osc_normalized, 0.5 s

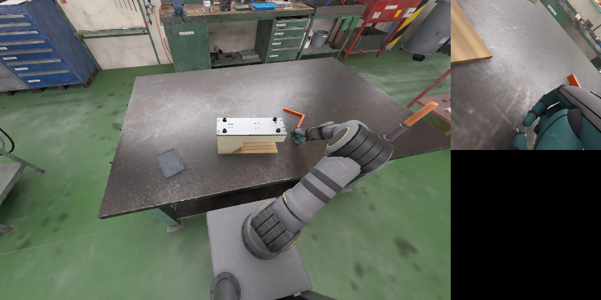R 446 -324 763, 0 0 -100, 100 5 0, 6, tips 14 26 90, 15 52 92, 6 37 62. Base. Camera 12 143 1391, 58 -12 -80, -20 -98 0

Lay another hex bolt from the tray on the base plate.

[0.005, 0.004, -0.016, 0.000, 0.000, 0.000, 0.86, 0.000, 0.000, 0.000, 0.000, 0.000, 0.000, 0.000, 0.000, 0.000, 0.000, 0.000, 0.000]
